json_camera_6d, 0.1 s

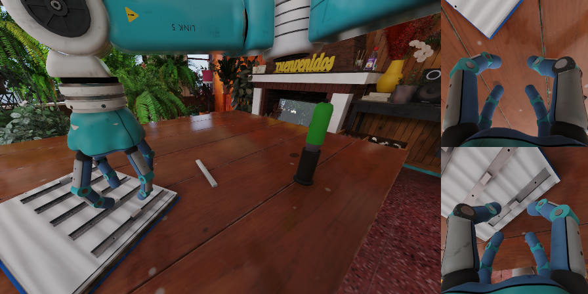R -151 65 239, 0 90 43, 92 17 -36, 49, tips 0 -31 123, 30 0 123, 0 31 123, -31 0 123. L -467 60 173, 0 90 43, 91 18 -37, 48, tips 0 30 123, 31 0 123, 0 -31 123, -31 0 123. Base. Head -29 25. Camera 247, 0 -91 -42
{"right": {"position": [-0.151, 0.065, 0.239], "rotation": [0.401, -0.389, 0.829, 0.916, 0.174, -0.362], "gripper": 0.049, "thumb": [0.000, -0.031, 0.123], "index": [0.030, 0.000, 0.123], "middle": [0.000, 0.031, 0.123], "ring": [-0.031, 0.000, 0.123]}, "left": {"position": [-0.467, 0.060, 0.173], "rotation": [0.410, -0.389, 0.825, 0.912, 0.175, -0.371], "gripper": 0.048, "thumb": [0.000, 0.030, 0.123], "index": [0.031, 0.000, 0.123], "middle": [0.000, -0.031, 0.123], "ring": [-0.031, 0.000, 0.123]}, "base": [0.000, 0.000, 0.000], "head": [-0.507, 0.437]}

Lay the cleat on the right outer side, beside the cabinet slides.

{"right": {"position": [-0.151, 0.058, 0.237], "rotation": [0.402, -0.389, 0.829, 0.916, 0.173, -0.363], "gripper": 0.049, "thumb": [0.000, -0.031, 0.124], "index": [0.030, 0.000, 0.123], "middle": [0.000, 0.032, 0.123], "ring": [-0.031, 0.000, 0.123]}, "left": {"position": [-0.467, 0.060, 0.173], "rotation": [0.410, -0.388, 0.825, 0.912, 0.175, -0.371], "gripper": 0.048, "thumb": [0.000, 0.030, 0.123], "index": [0.031, 0.000, 0.123], "middle": [0.000, -0.031, 0.123], "ring": [-0.031, 0.000, 0.122]}, "base": [0.000, 0.000, 0.000], "head": [-0.504, 0.437]}
